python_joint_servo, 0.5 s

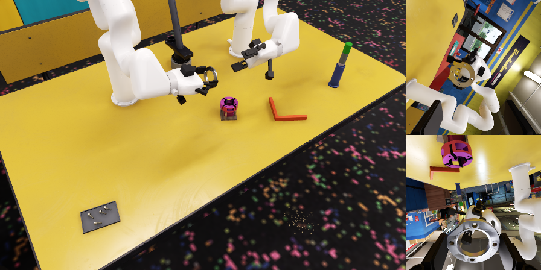R joints 19 -9 -23 149 75 79 49, 391 -129 988, -1 97 -25, -99 3 16, 71. L joints 20 3 -8 145 101 85 -29, 405 14 1008, 0 -100 2, 50 2 86, 84. Camera 1148 -682 1674, -56 40 -73, 57 82 1
right.servo_j([0.333, -0.152, -0.405, 2.608, 1.315, 1.374, 0.860])
right.gripper.move(0.071)
left.servo_j([0.358, 0.055, -0.144, 2.536, 1.770, 1.487, -0.506])
left.gripper.move(0.084)

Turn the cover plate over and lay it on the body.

right.servo_j([0.445, -0.014, -0.308, 2.558, 1.662, 1.456, 0.601])
right.gripper.move(0.062)
left.servo_j([0.357, 0.055, -0.145, 2.536, 1.770, 1.488, -0.507])
